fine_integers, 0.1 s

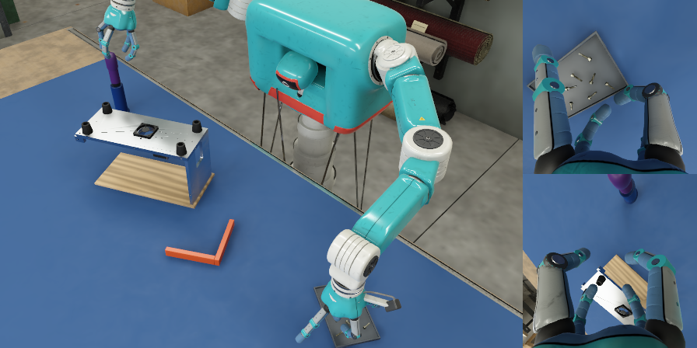R 481 -336 279, 27 -13 -96, -34 91 -22, 67, tips 0 -44 123, 36 0 122, 0 36 122, -36 0 122. L 567 535 43, 0 -1 -100, 33 95 -1, 10, tips 0 17 110, 90 0 114, 0 -7 110, -90 0 114. Base. Camera 1054 800 910, -53 -53 -66, -71 70 1
48070,-33649,27898,-5441,28383,-2622,6701,0,-4394,12302,3617,0,12218,0,3648,12224,-3568,0,12207,56739,53522,4305,-5186,-30965,85,1037,0,1655,11029,8988,0,11399,0,-722,10957,-8994,0,11395,0,0,0

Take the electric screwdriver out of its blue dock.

46473,-37996,27821,-5079,27906,-3006,6942,0,-4192,12313,4149,0,12331,0,4174,12328,-4167,0,12346,56718,53517,4263,-5186,-30969,72,1033,0,1646,11031,9197,0,11214,0,-794,10907,-9113,0,11199,0,1,0
